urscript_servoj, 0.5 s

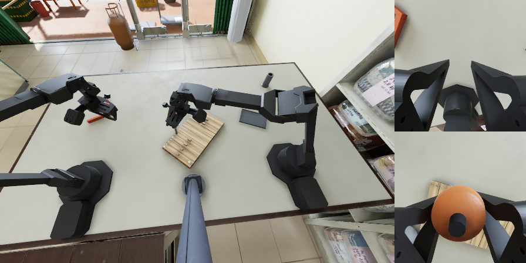R joints 69 32 62 0 67 0, 268 66 137, 12 30 -95, 93 -36 0, 38. L joints 28 -14 120 0 74 -1, 302 342 149, 1 0 -100, -48 -88 -1, 34. Head -6 60. Camera -94 -7 652, 50 -5 -87, -10 -100 0
servoj([1.1998, 0.5585, 1.0833, 0.0019, 1.1707, -0.0018]) # right
rq_move(109) # right
servoj([0.4929, -0.2495, 2.0909, -0.0077, 1.2932, -0.0103]) # left
rq_move(125) # left
set_head([-0.0986, 1.0465])

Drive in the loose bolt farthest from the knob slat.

servoj([1.2029, 0.4936, 1.1933, -0.0055, 1.0735, 0.0093]) # right
rq_move(127) # right
rq_move(126) # left
